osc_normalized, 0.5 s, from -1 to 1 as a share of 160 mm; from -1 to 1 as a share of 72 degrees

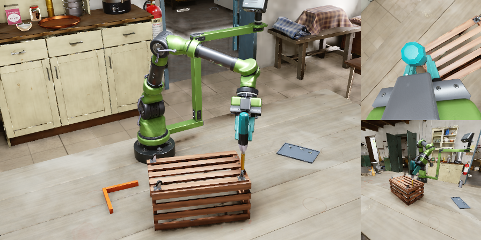R 462 132 273, 48 -38 -79, -62 -79 0, 29. Camera 1514 -548 981, -81 36 -46, 42 90 -4

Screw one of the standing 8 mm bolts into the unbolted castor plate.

[-0.008, -0.003, -0.034, 0.000, 0.000, 0.000, 1.00]
